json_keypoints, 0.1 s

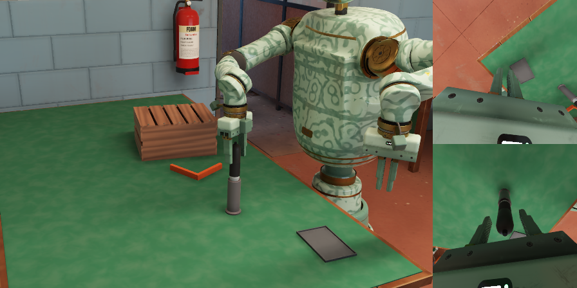R 476 114 183, -3 5 -100, -87 -50 0, 60. L 317 532 255, 0 0 -100, 65 -76 0, 11. Base. Camera 1082 1272 741, -39 -84 -37, -91 42 2
{"right": {"points": [479.1, 108.6, 303.2, 510.7, 134.1, 183.4, 441.2, 94.2, 183.4]}, "left": {"points": [317.7, 531.7, 374.5, 327.5, 519.8, 254.5, 307.2, 543.5, 254.6]}, "base": [0.0, 0.0, 0.000]}

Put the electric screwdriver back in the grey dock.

{"right": {"points": [480.3, 107.8, 336.7, 511.8, 133.1, 216.8, 442.3, 93.2, 216.9]}, "left": {"points": [317.6, 531.6, 374.6, 327.4, 519.8, 254.6, 307.2, 543.5, 254.7]}}
